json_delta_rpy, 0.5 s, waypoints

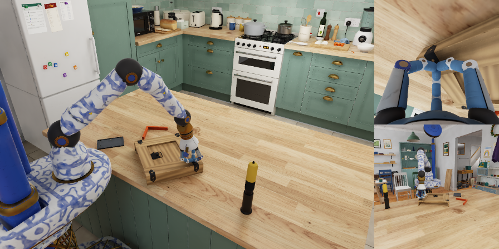R 502 -278 64, 17 -12 -98, 5 99 -11, 0, tips 0 -8 132, 8 4 132, -6 3 131. Base. Camera -385 -884 868, 71 51 -49, 58 -81 0

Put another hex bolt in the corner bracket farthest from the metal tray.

{"arm": {"position": {"x": 0.0, "y": 0.0, "z": -2.0}, "thumb": {"thumb_x": 0.0, "thumb_y": 2.5, "thumb_z": -1.8}, "index": {"index_x": -3.1, "index_y": -2.8, "index_z": -3.0}, "middle": {"middle_x": 2.0, "middle_y": -1.1, "middle_z": -1.0}}, "base": {"forward": 0.0, "left": 0.1, "turn_left": 0.0}}
